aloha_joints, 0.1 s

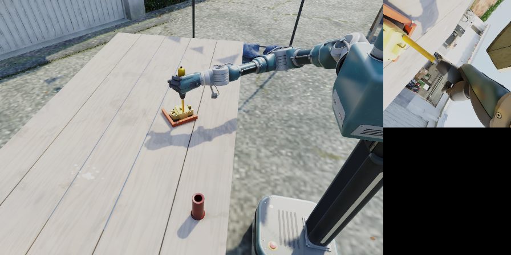R joints 41 49 -53 98 -11 -22 -19, 703 -200 949, 93 -35 -8, 34 94 -9, 0, tips 10 51 119, 19 37 118, 6 39 72, -10 40 71, -23 38 68. Torso joints 663. Base. Camera 422 677 1538, 15 -71 -69, -98 -20 -1
[0.724, 0.857, -0.928, 1.704, -0.185, -0.392, -0.338, 0.00, 0.010, 0.051, 0.119, 0.019, 0.037, 0.118, 0.006, 0.039, 0.072, -0.010, 0.040, 0.071, -0.023, 0.038, 0.068, 0.663, 0.000, 0.000, 0.000]

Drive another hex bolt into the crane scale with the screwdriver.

[0.685, 0.840, -0.901, 1.693, -0.237, -0.381, -0.328, 0.00, 0.018, 0.072, 0.108, 0.021, 0.027, 0.110, 0.007, 0.040, 0.069, -0.010, 0.040, 0.067, -0.021, 0.039, 0.060, 0.662, 0.000, 0.000, 0.000]
